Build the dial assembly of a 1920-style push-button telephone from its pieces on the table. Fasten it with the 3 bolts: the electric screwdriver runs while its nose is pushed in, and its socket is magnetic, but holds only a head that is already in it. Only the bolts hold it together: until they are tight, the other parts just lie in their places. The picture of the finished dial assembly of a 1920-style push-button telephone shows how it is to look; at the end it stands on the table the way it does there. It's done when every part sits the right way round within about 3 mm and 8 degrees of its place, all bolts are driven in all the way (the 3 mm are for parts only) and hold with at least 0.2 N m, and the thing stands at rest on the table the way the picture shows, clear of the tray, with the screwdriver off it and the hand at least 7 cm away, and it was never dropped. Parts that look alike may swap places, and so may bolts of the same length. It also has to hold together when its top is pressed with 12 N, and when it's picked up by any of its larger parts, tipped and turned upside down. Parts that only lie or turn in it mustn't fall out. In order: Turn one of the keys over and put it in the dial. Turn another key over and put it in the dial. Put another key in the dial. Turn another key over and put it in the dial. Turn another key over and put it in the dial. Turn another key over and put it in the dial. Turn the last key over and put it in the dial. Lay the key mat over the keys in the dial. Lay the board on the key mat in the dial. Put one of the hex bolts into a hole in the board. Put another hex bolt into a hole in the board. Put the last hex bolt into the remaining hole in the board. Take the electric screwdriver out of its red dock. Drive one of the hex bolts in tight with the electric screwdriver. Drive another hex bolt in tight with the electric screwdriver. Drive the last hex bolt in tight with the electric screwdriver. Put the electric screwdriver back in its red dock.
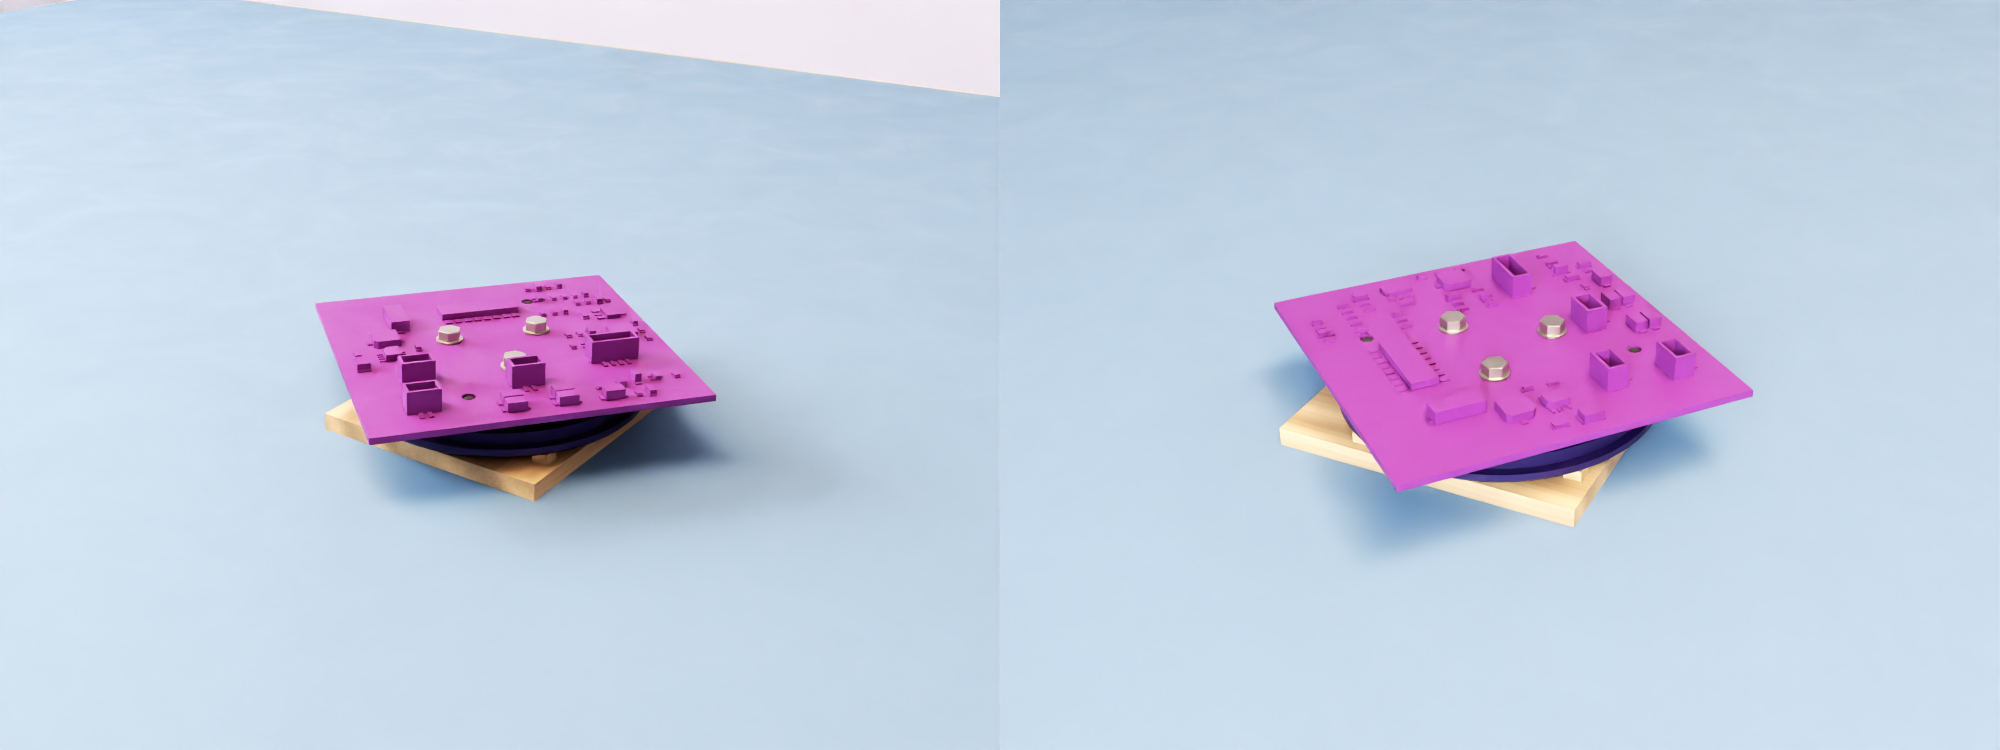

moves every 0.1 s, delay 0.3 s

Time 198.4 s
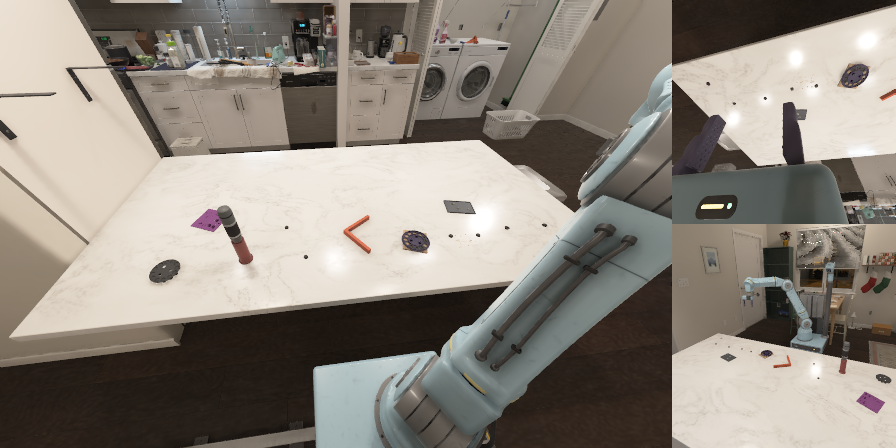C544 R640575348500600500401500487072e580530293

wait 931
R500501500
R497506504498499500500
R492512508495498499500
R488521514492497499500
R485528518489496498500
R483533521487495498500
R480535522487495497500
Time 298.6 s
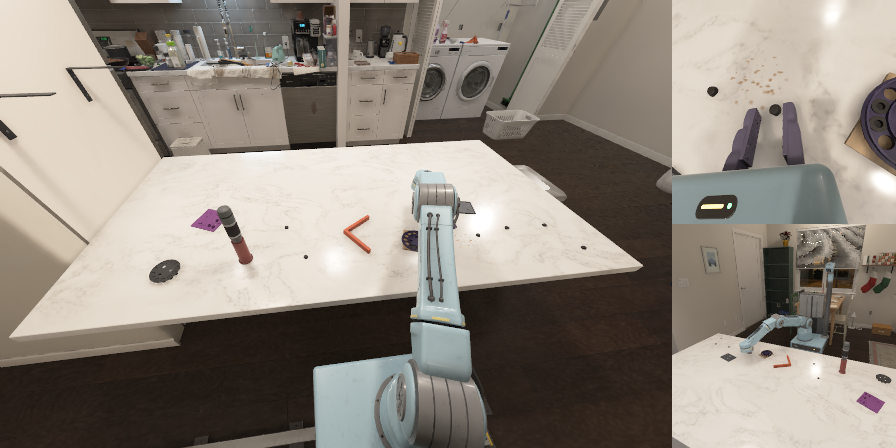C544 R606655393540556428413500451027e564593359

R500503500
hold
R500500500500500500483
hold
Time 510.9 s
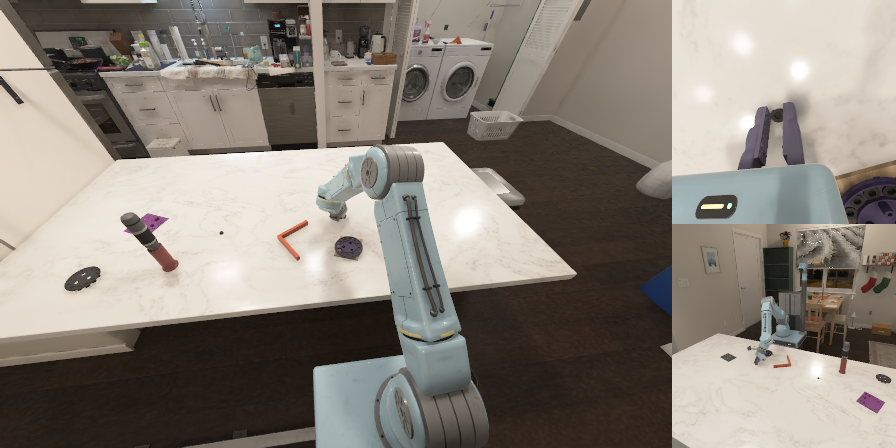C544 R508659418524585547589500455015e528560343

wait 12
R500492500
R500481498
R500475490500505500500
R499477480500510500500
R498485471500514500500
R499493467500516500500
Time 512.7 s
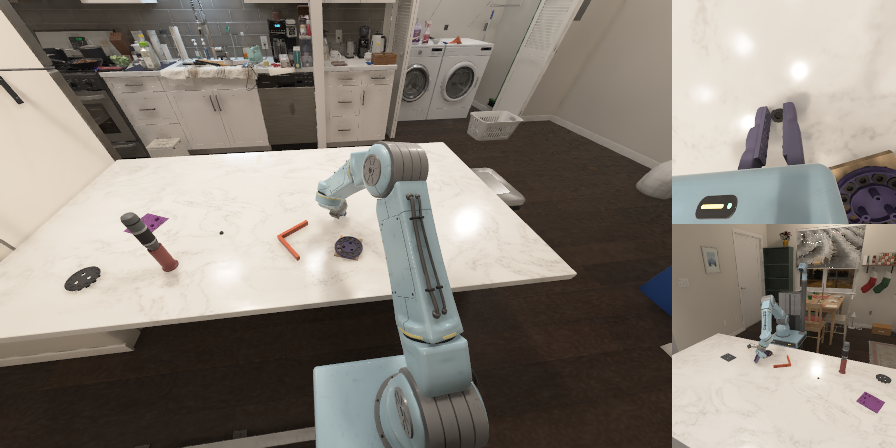C544 R508652416525585546588500452015e528556339

R499498466500517499500
R499500465500518499500
R498501466500517500500
R498501466499517500500
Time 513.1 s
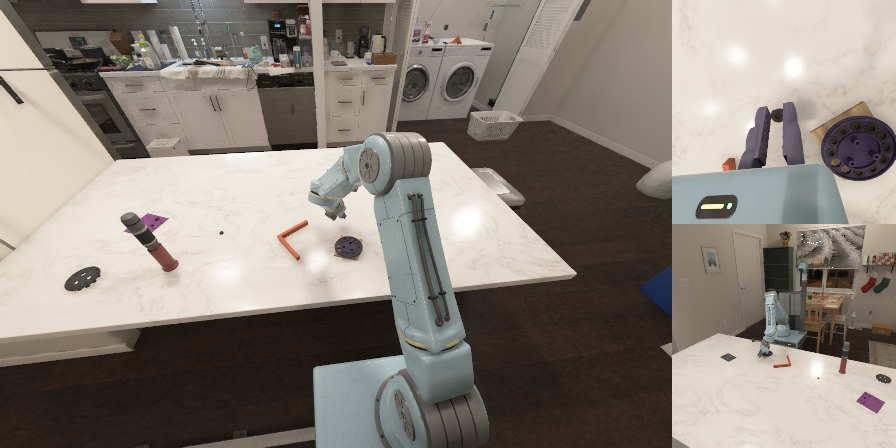C544 R508647402535585540575500434015e524550332

R498501465499517500500e495495492
R498500465500518500500
R498500465500517500500
R497501465499517500500
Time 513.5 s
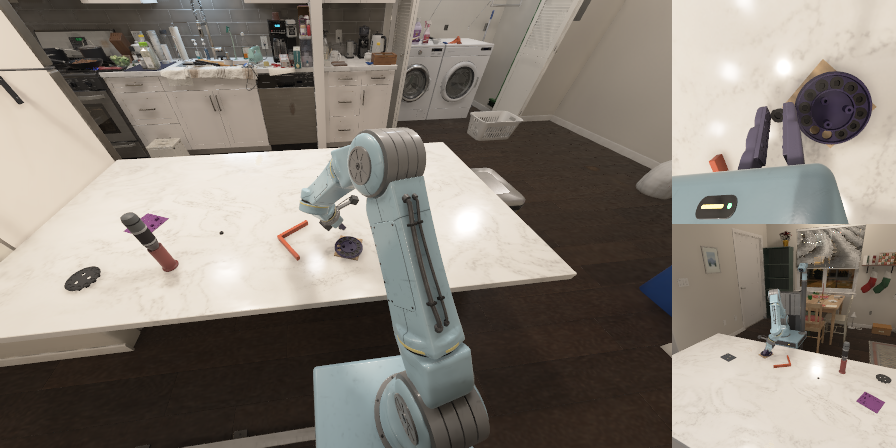C544 R507648387544585529555500416015e521546328

R498506474499513500500
R499513486500507500500
R500512495
R499505499
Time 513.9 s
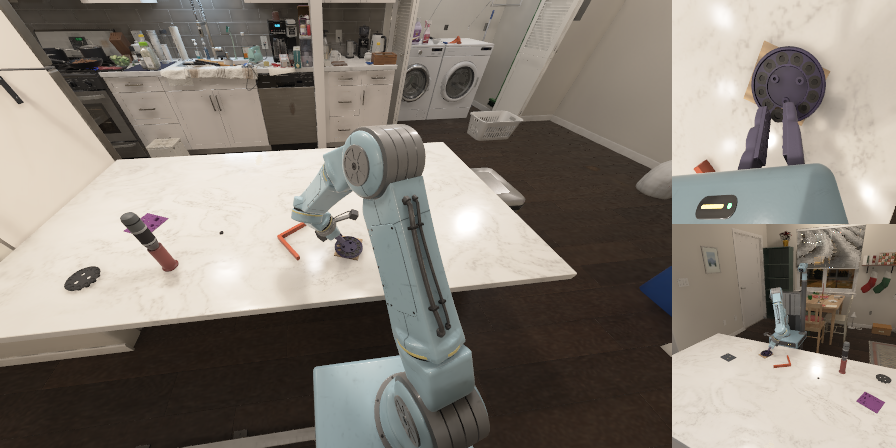C544 R506648373550585518533500406015e518544324

hold
hold
hold
hold
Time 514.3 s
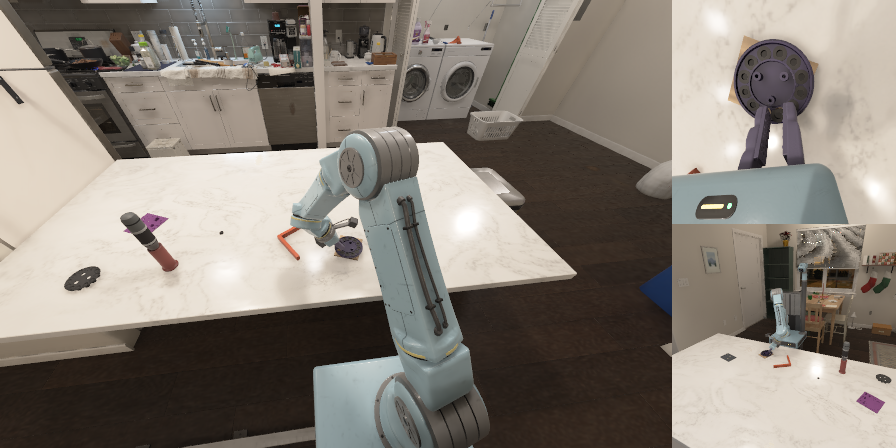C544 R506652372550585517532500405015e517546325

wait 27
R500502500
R500507501500500499500
R499510501
R499509501
R500505500
R500503500
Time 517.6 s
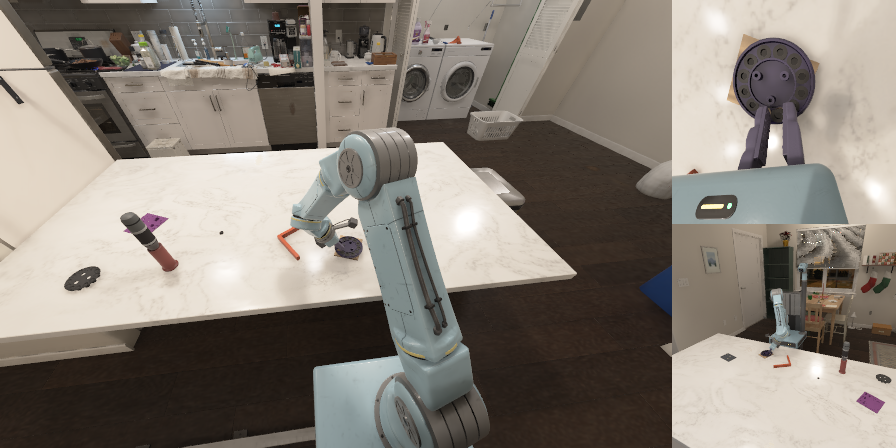C544 R506653372550585517532500405015e516547326

R500501500
hold
hold
hold
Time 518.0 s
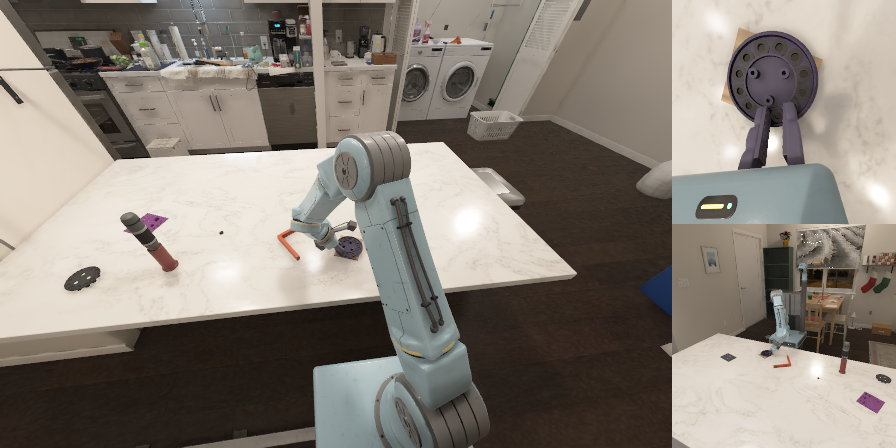C544 R506656372551584517532500405015e515548328

hold
hold
hold
hold
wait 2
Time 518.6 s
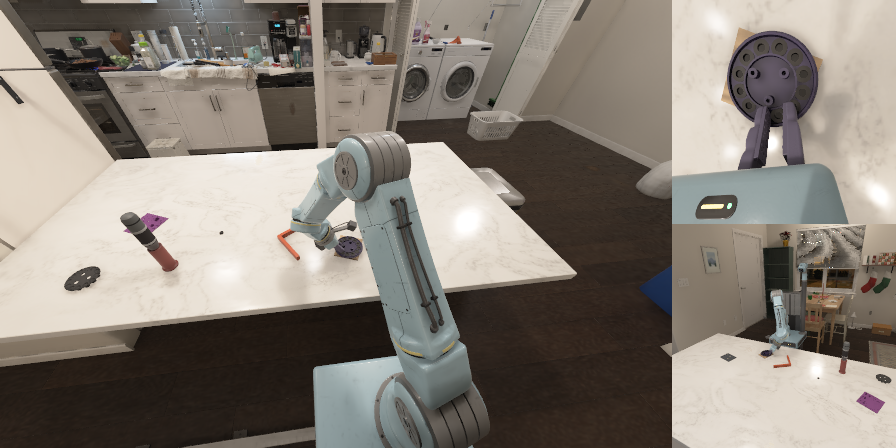C544 R506656372551584517532500405015e515548328

hold
R500500500500500500514
R500500500500500500504
hold
hold
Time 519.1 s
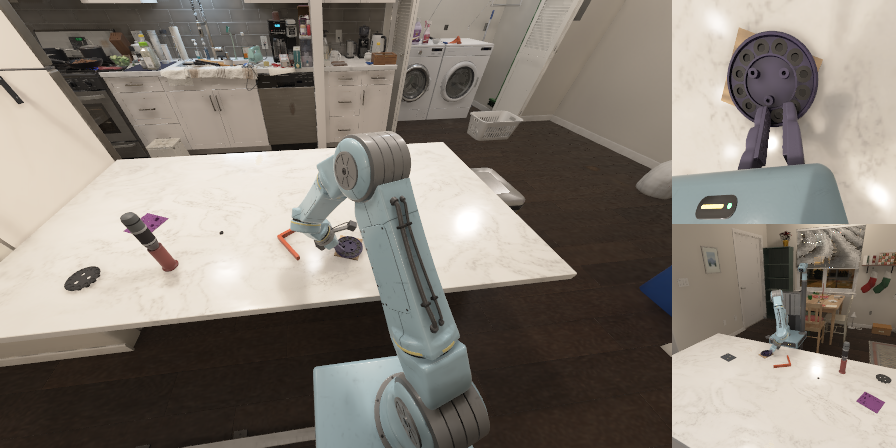C544 R506656372551584517532500405016e515548327

R500499500
R501495499
R501490498
R501486496
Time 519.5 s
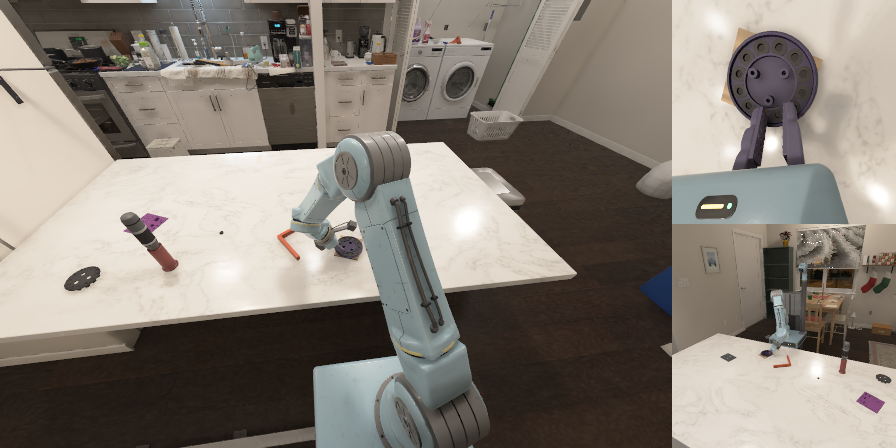C544 R506655372551584517532500405019e515548327

R502485493
R502490495
R500496498
hold
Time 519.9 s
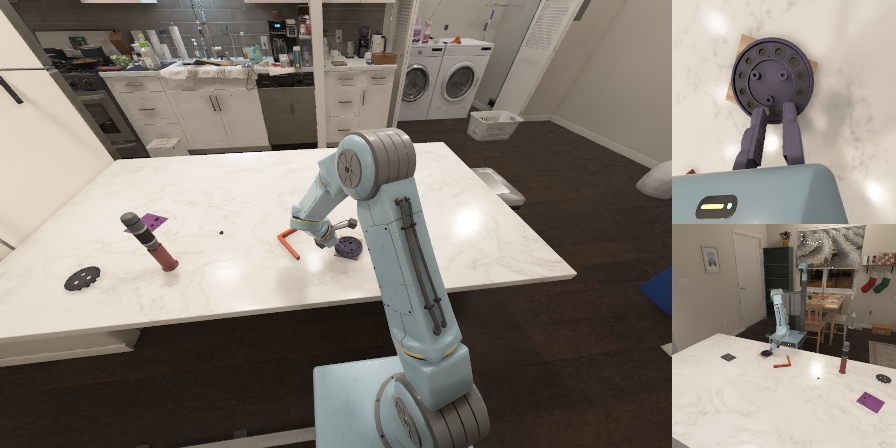C544 R506651371551584517532500405020e517544324

hold
hold
hold
hold
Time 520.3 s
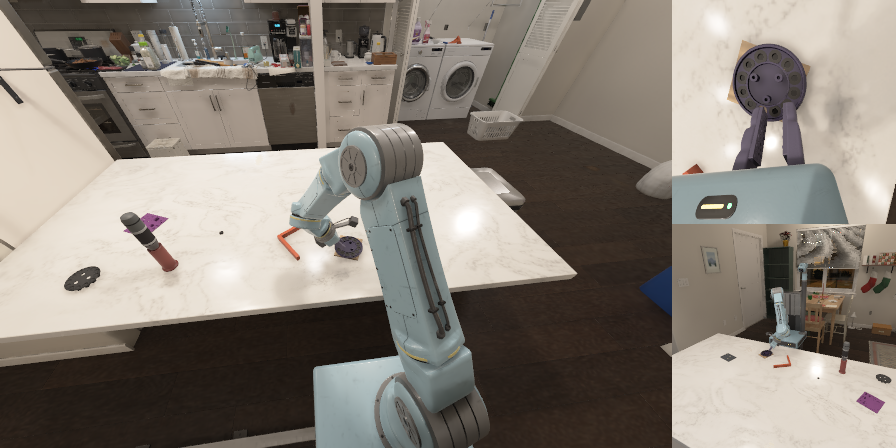C544 R507649370551584517532500405020e518544323

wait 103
R497500501500499499500
R489500503500495499500
R479499505500490498500
R471498506501486497500
R465499508502484496500
R463500509503483496500
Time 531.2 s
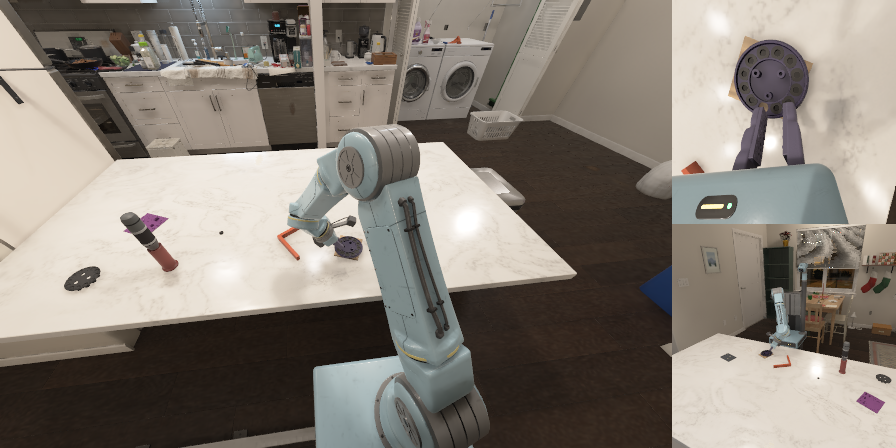C544 R504649370551584519535500406020e516544323

R463500510503483497500
R464500510503483497500
R463501510503482497500
R462499509503483497500
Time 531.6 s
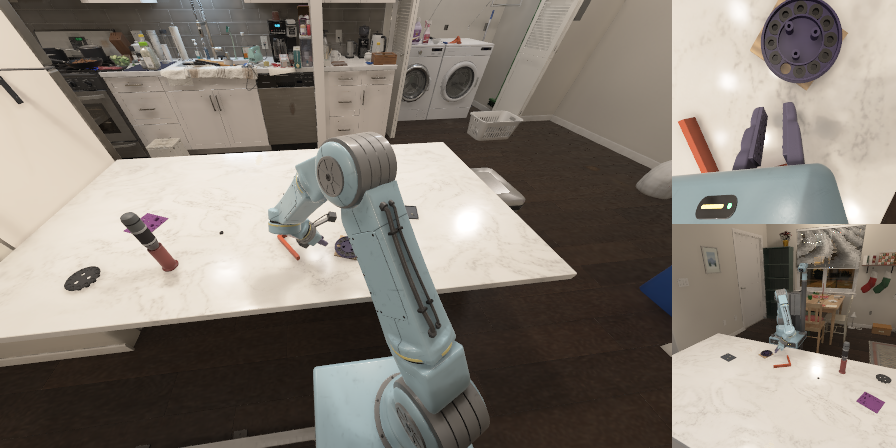C544 R488648374549580535558500419020e506548322

R462499509503483497500e484509500
R462500509503483497500
R462500509504483498507
R461499509504483499500
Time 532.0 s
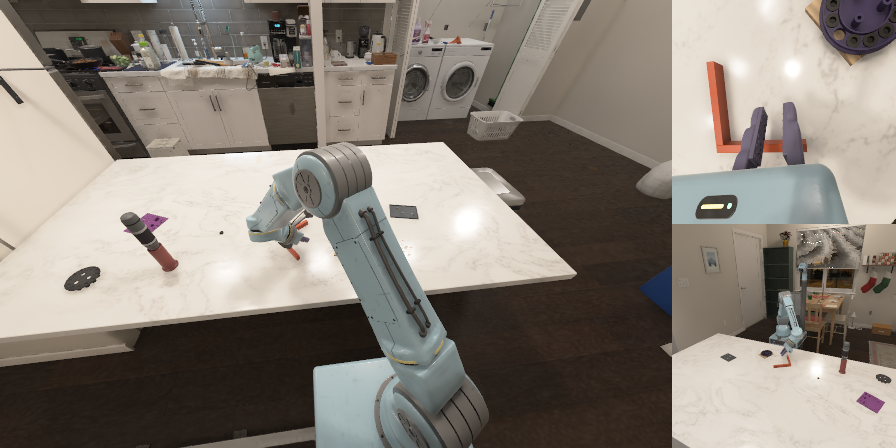C544 R471648378542576550577499436020e498552321

R461499509504482498500
R461499507504482498500
R460499506504483499500
R461499506504483500500
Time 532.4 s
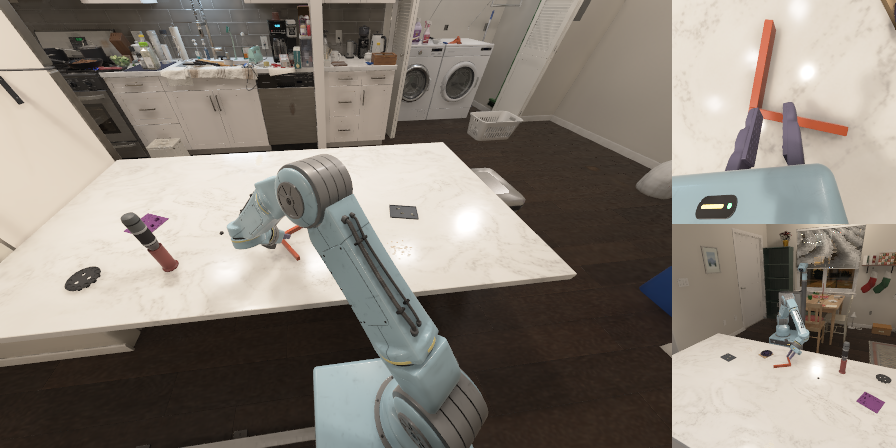C544 R454648382529572563591500459027e490557320

R460498507505482500500
R459498507505482500500e490512502
R460499507504483500500
R462499507504483500500
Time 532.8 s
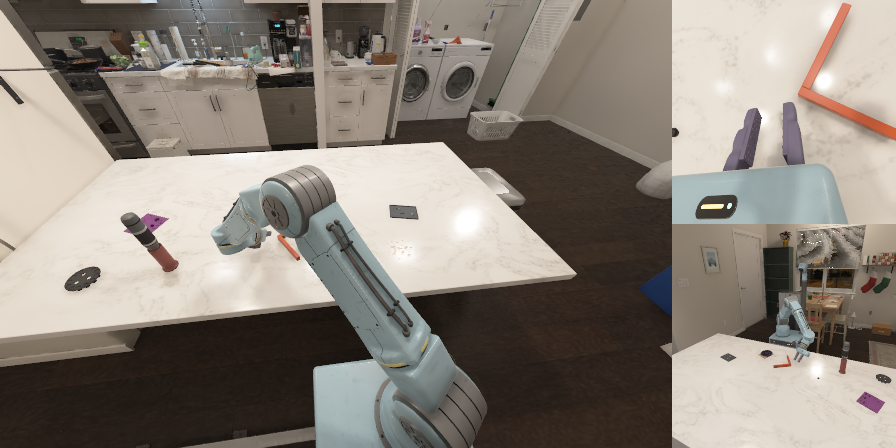C544 R437648384512567573599500484027e485561319

R462499506505483501500
R461499508505482501500
R461499508504483501500
R460499507504483502500
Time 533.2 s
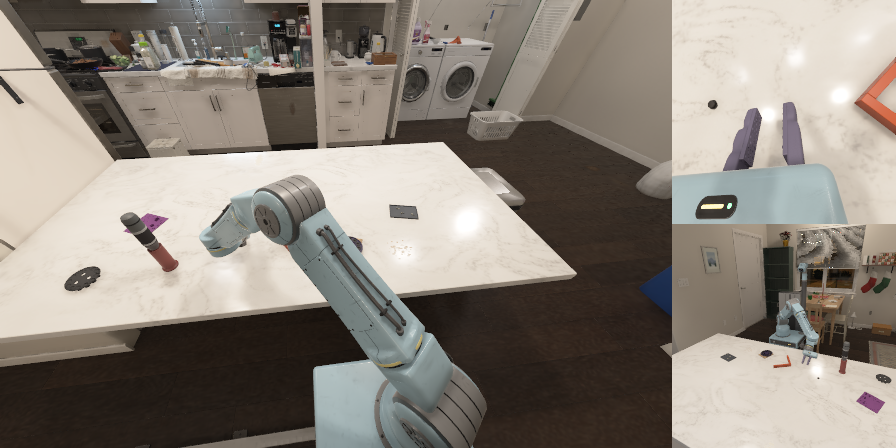C544 R419647387492562578599499510027e480566319

R465503505503485502500
R481511503502491501500
R493514502501496501500
hold
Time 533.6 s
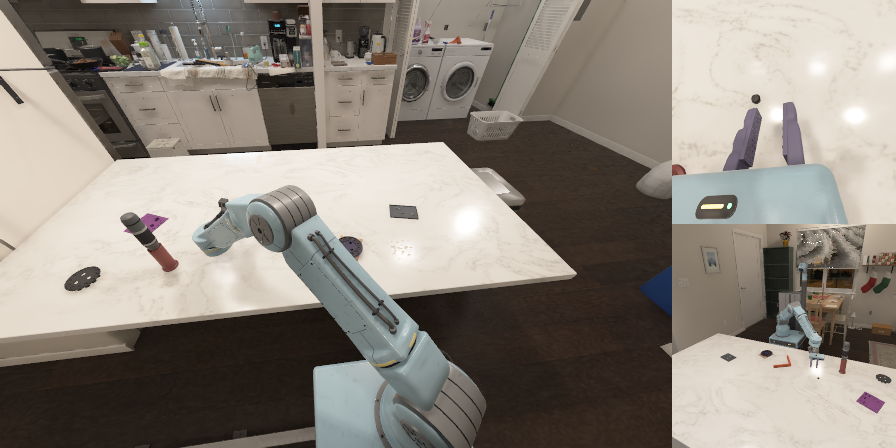C544 R402647390471557577594500535027e477573321

R501502501
hold
hold
R500500500
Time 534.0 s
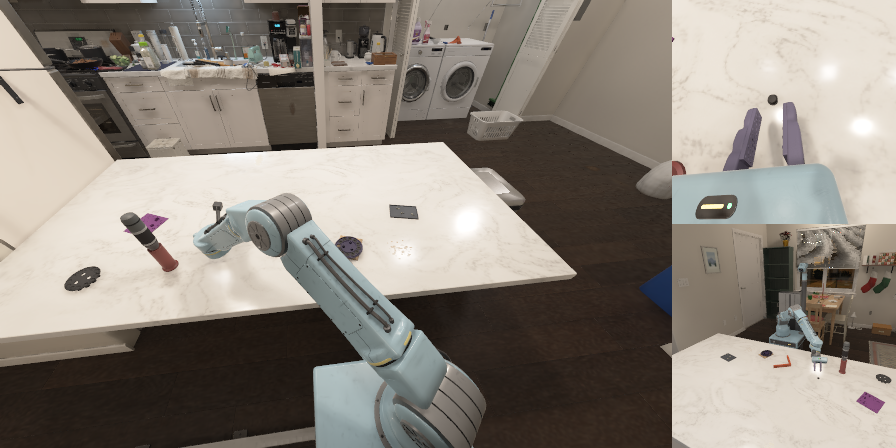C544 R398651391466556576591500541027e476576322

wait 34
R496504505
R490508511e496518508
R488513513
R489513513
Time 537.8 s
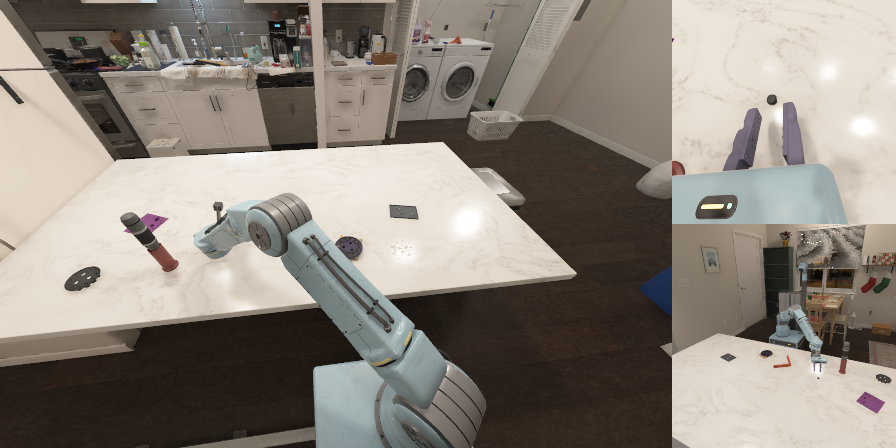C544 R398651392466556576591500540027e475577323

R492512508
R496511504
R499507501
hold
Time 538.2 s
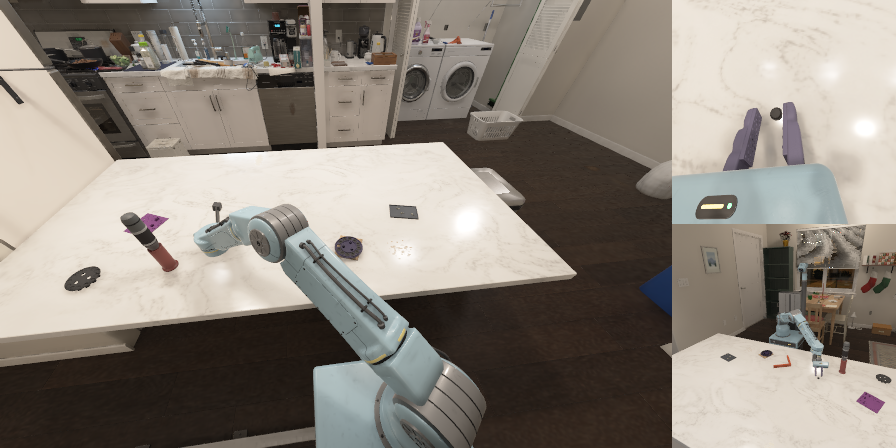C544 R393657396467556576592500540027e473587326

hold
R500500500500500499483
hold
hold
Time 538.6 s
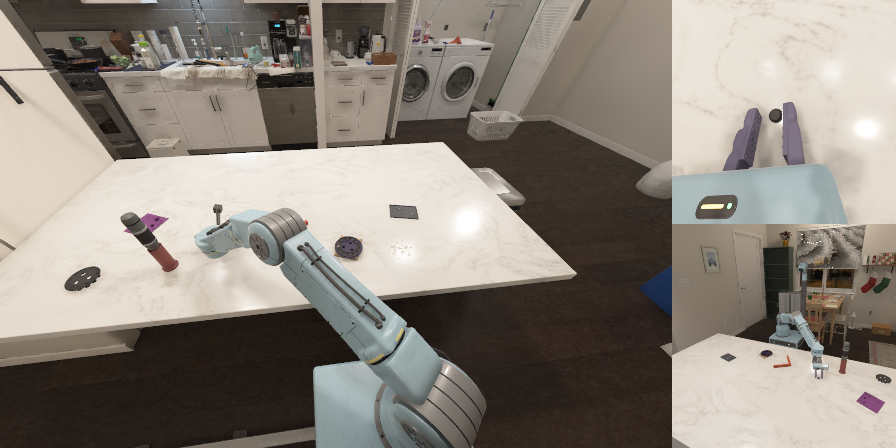C544 R393659397466556576591500540027e472588326

hold
hold
hold
R500500501500500500490
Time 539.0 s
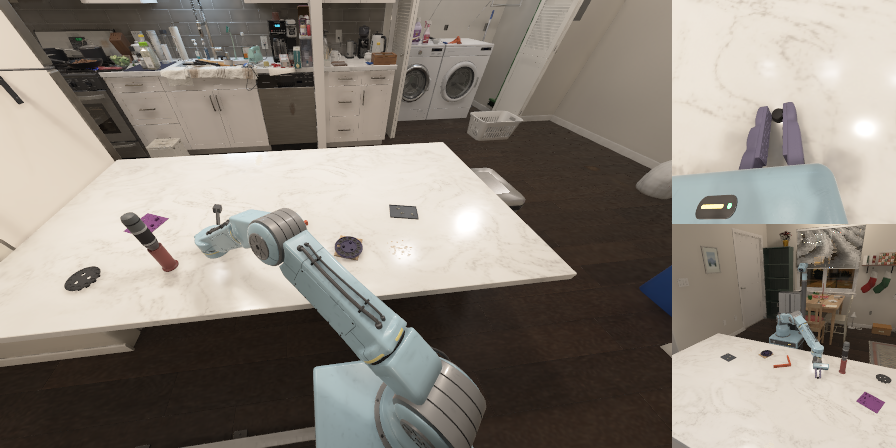C544 R393659397467556576591499540014e472588326

hold
hold
hold
hold
hold
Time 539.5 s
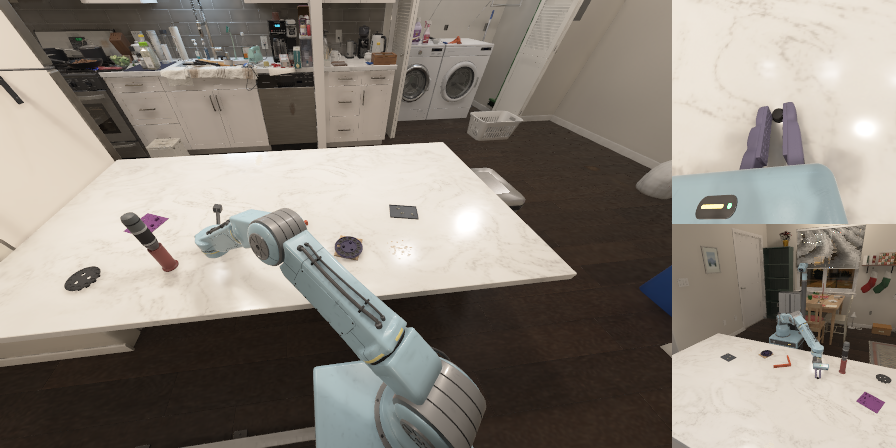C544 R393659397467556576591499540014e472588326

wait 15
R501492499
R503480498499500500500
R512478497494502498500
R524485497489505496500
R532494497486506495500
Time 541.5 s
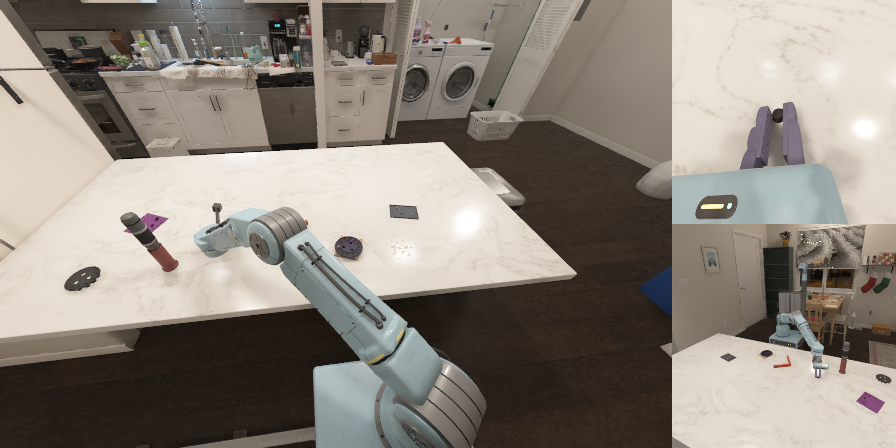C544 R394655396467556576591499541014e473585325

R534500496484506494500
R535503495483507494500
R536503494483507495500
R535503494483507496500e526493516
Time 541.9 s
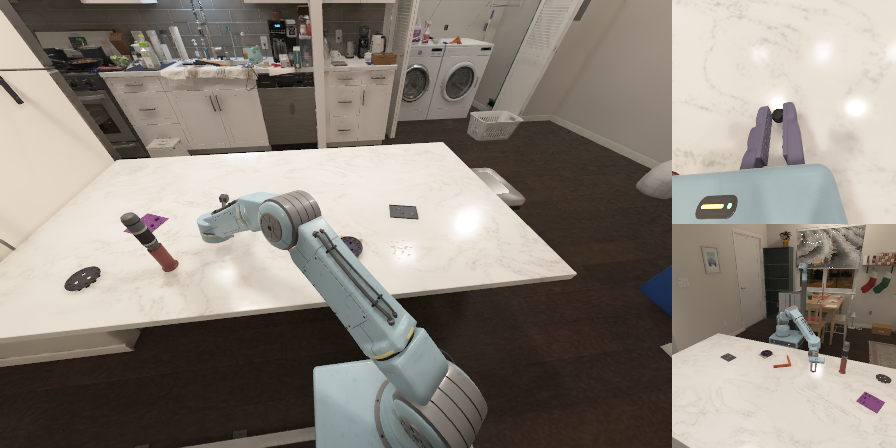C544 R406651395477572566594500533014e482576329

R534502494483507496500
R534502493483507496500
R534502492483507496500
R533502494483506497500
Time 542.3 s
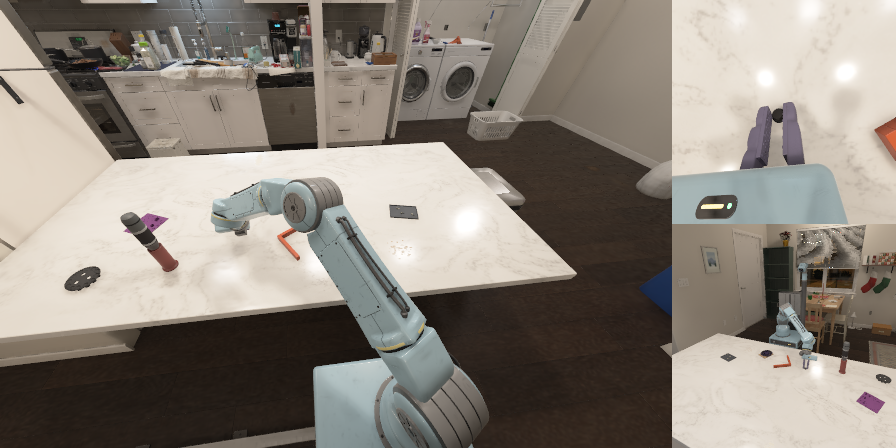C544 R421652393488587548597500523014e493572335

R534502495483506498500
R535502495482507498500
R534501495482507498500
R533501494483507499500
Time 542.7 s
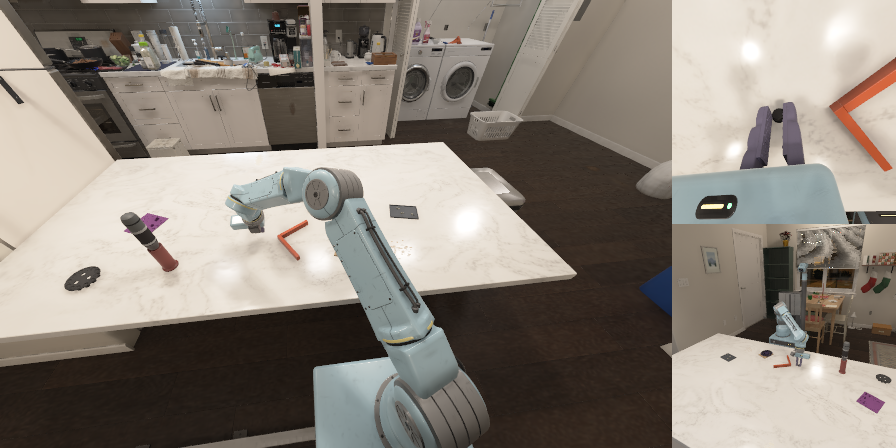C544 R436653390496597525599500514014e503570340

R534500493483507499500
R534500493482507499500
R534500494482507500500
R534500494483507500500
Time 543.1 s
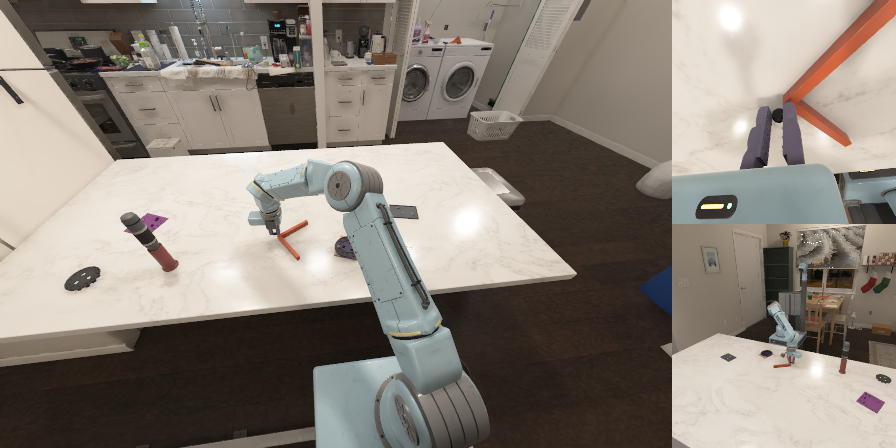C544 R451653387500600500600500504014e513570345

R534500494483507501500
R532500494483506501500e528510512
R533500495482506502500
R532500495483507502500
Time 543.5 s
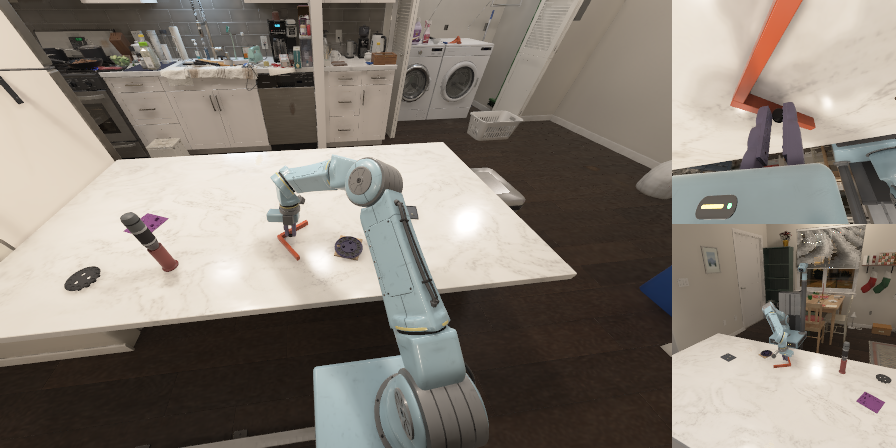C544 R465652385498597475600500494014e524572349

R531501494483507502500
R524506495487505502500
R515513498492503501500
R506516498
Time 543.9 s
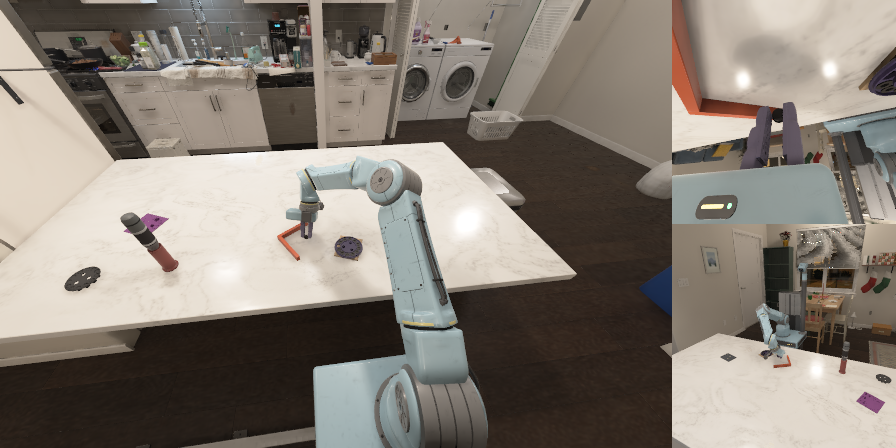C544 R479652382492587451599500484014e536577354

R502515499499500500514
R500509499500500500509
R500504500
hold
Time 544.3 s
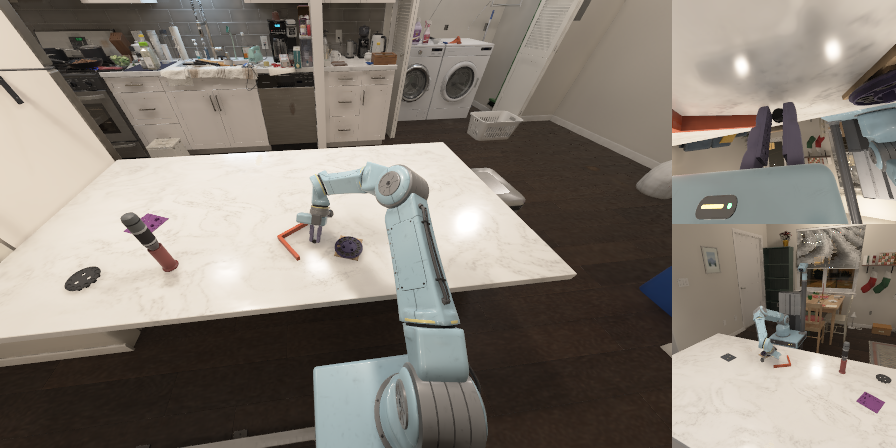C544 R483658382490583445598500481014e539581356

hold
hold
hold
R499495499501502500500
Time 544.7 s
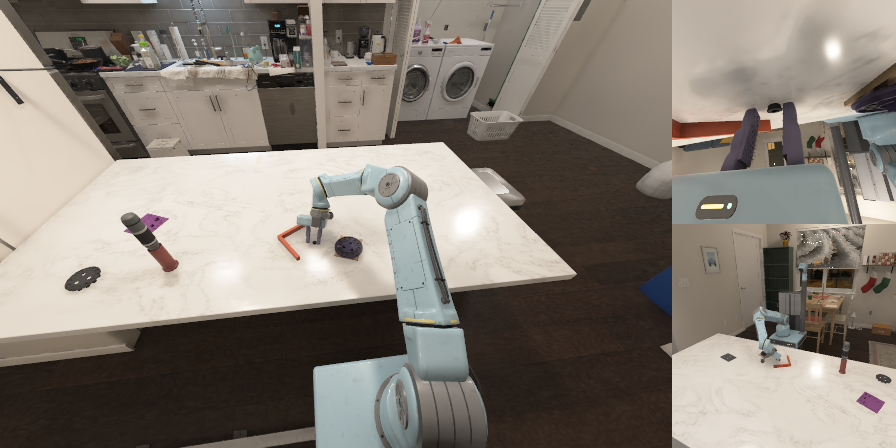C544 R483659382489583445598500481022e539582356

R499487498503504499500
R498487499506508498500
R496495500509513498500
R497500501510515497500
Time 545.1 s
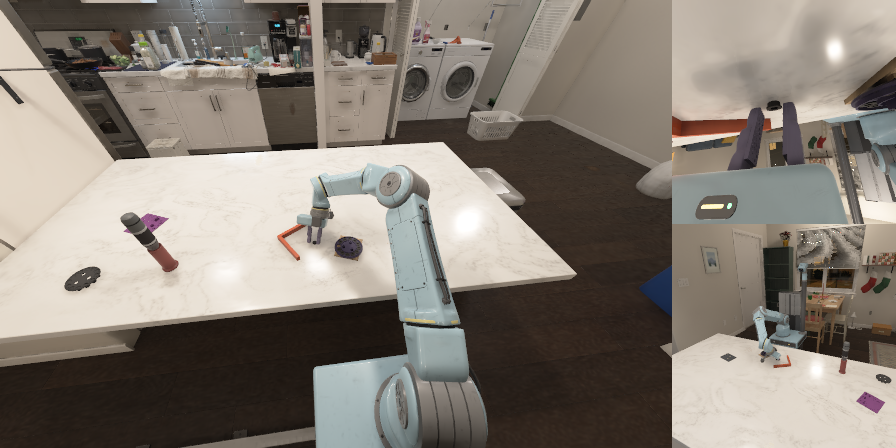C544 R483657381488584447598500478023e540579355

R498500501510514496500
R498500501509514495500
R498500501509515495500
R498500501509515495500
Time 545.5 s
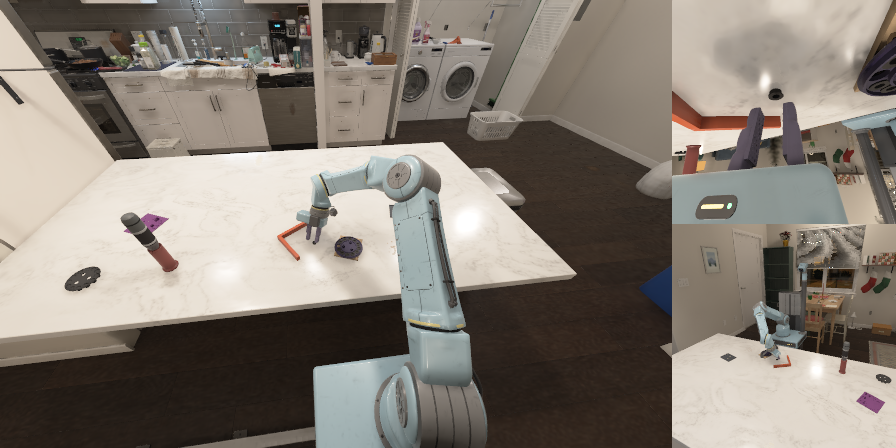C544 R482656381483591463591500458023e542570351

R499499501509514494500
R498499500509515493500
R498500500508515493500
R499500501507514493500
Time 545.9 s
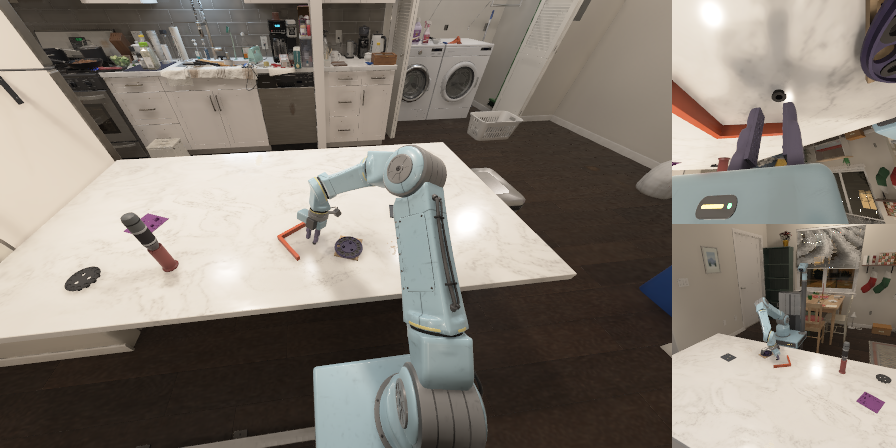C544 R481656382484597479579500439023e539562346

R499499501507514492500
R499499500507515491500
R499499499507515491500
R500499499506514491500
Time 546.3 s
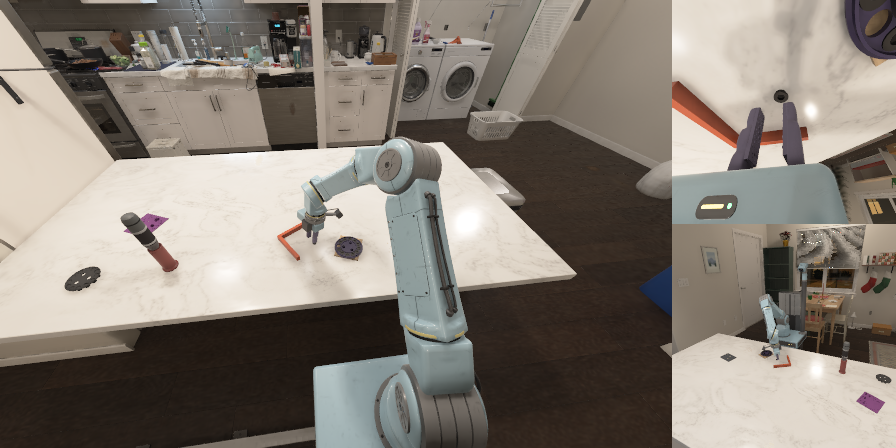C544 R480655382492599493563500423023e532556340

R500499500505514491500
R500499500504515490500
R500499499504515489500
R499499499504514489500
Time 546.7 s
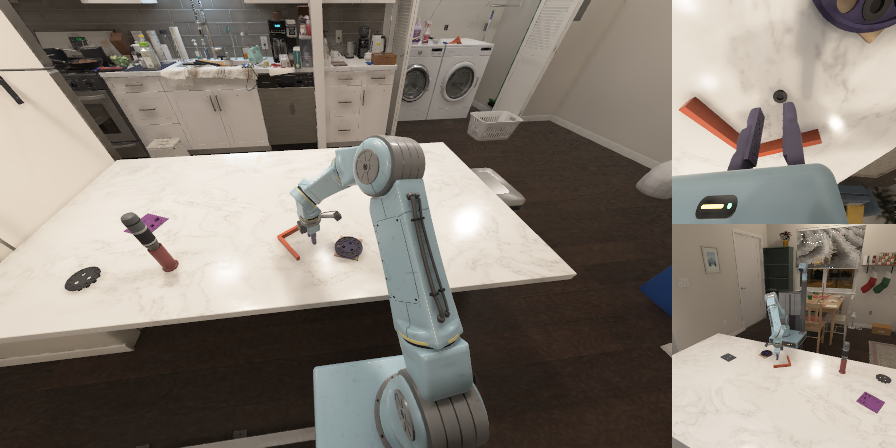C544 R480655382505600503544500410023e522553335

R499499499503514490500
R500498499502515490500
R500499498501515489500
R500499498501514489500
